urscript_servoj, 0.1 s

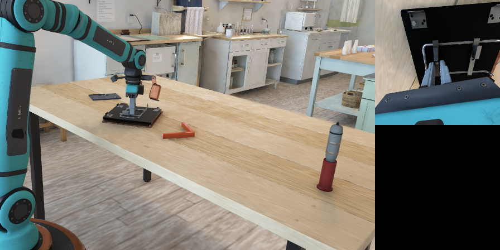R joints -11 5 110 0 65 57, 666 112 807, 0 0 -100, 73 68 0, 14. Base. Camera -366 -1097 1297, 72 62 -32, 67 -74 7
servoj([-0.1833, 0.0905, 1.9247, -0.0009, 1.1262, 1.0031])
rq_move(223)
set_base([0.000, 0.000, 0.0000])

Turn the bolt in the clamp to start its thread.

servoj([-0.1836, 0.0916, 1.9239, 0.0054, 1.1217, 0.6292])
set_base([0.000, 0.000, 0.0001])
